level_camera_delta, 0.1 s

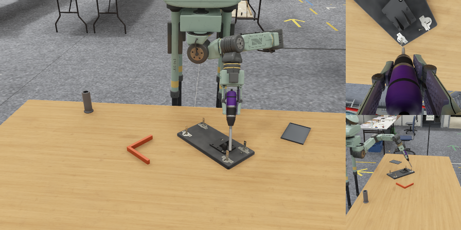R 214 589 1064, -3 88 -48, 100 3 0, 36. Base. Camera 788, 0 50 87, 100 1 0

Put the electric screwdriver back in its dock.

R465487521505500499485 B500500500
